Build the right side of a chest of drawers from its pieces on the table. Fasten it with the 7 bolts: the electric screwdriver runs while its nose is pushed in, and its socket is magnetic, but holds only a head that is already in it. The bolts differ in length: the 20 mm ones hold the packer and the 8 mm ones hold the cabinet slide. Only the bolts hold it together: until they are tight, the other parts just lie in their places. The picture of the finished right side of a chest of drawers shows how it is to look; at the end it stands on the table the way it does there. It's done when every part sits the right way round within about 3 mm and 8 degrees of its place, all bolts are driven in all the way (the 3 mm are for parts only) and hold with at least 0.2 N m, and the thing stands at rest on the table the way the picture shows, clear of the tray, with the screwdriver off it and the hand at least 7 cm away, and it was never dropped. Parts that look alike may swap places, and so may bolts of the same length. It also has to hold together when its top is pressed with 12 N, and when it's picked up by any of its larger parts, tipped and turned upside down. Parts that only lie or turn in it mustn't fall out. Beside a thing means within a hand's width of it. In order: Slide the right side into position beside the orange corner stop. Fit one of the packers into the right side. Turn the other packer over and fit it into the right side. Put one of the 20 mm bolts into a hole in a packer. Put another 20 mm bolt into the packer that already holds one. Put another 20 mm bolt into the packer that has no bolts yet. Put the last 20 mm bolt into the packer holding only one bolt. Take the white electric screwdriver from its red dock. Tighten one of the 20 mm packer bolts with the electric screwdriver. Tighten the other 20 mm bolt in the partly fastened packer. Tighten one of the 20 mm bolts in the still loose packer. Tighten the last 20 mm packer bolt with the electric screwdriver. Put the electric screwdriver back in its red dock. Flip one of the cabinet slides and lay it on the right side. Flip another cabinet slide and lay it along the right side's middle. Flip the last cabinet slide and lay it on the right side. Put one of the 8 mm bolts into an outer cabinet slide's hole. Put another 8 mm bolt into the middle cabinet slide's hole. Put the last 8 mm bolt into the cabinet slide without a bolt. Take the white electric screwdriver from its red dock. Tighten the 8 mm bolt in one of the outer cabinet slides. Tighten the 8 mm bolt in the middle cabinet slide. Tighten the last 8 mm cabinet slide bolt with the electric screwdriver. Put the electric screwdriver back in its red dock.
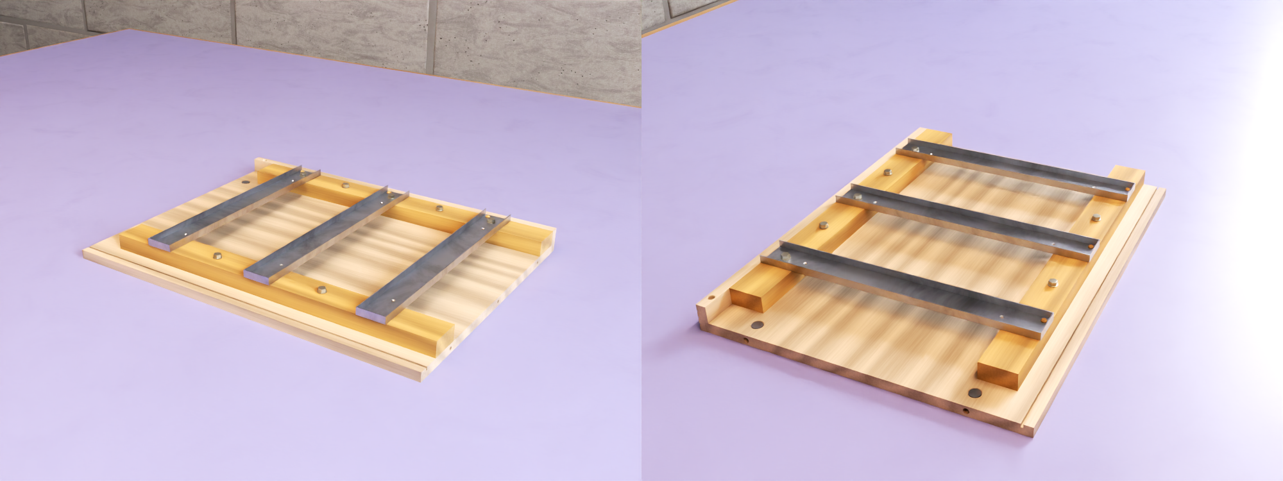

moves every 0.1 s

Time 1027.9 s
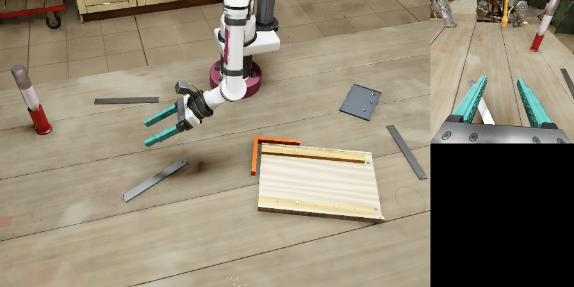C547 R449693437414549490489501599060

R448490516500513500500
R447490517500512500500
R447491518500512500500
R447491518500512500500
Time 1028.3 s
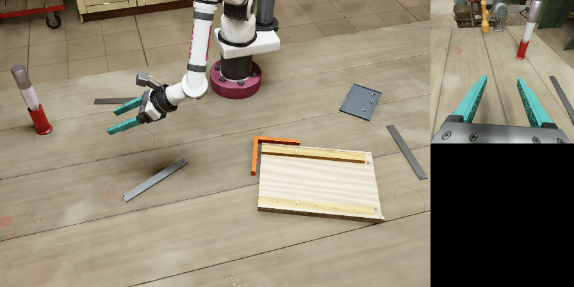C547 R425689445414551507509500600060

R448492517500511500500
R449493518500510501500
R449494519500510501500
R450494520500510500500
